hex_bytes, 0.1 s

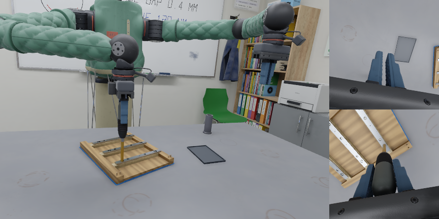R -119 182 618, 1 100 1, 33 0 -95, 31. L 355 40 707, -1 100 1, -97 -1 -26, 8. Camera 362, 2 23 97, 100 -7 0

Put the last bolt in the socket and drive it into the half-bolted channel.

800800800800800800FFF800800800800800800EB6
